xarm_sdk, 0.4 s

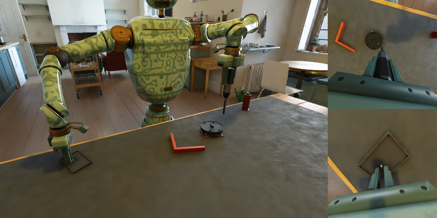R 384 -575 776, 0 0 -100, 98 -18 0, 11. L 489 121 1017, -1 0 -100, 2 100 0, 32. Base. Camera 1074 -507 1252, -81 42 -41, 46 89 -1
right.set_servo_cartesian([384.3, -574.6, 776.0, 179.8, 0.0, 79.3])
right.set_gripper_position(87)
left.set_servo_cartesian([489.1, 121.1, 1016.9, 179.9, -0.5, 178.8])
left.set_gripper_position(246)
base.move(0.0, 0.0, 0.0)

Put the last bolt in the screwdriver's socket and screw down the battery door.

right.set_servo_cartesian([384.5, -574.0, 774.5, 179.8, -0.1, 79.3])
right.set_gripper_position(2)
left.set_servo_cartesian([488.9, 121.0, 1017.9, 180.0, -0.5, 178.8])
left.set_gripper_position(0)
